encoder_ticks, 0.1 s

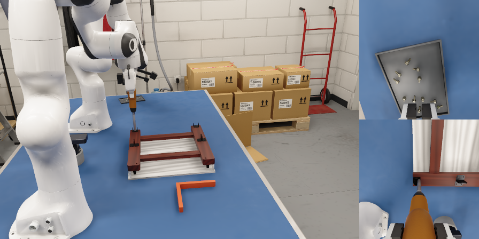R joints 8 5 60 131 -6 46 72, 256 120 233, 0 0 -100, 0 -100 0, 35. L joints -47 14 -15 155 16 13 104, 227 724 58, 0 0 -100, 2 -100 0, 6. Camera 319 -1138 618, 9 92 -38, 99 -11 -3
2135,2101,2735,3543,1984,2575,2867,35,1510,2202,1882,3806,2229,2195,3233,6

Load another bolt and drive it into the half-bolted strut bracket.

2136,2103,2734,3544,1981,2573,2869,0,1510,2202,1882,3807,2228,2194,3232,8
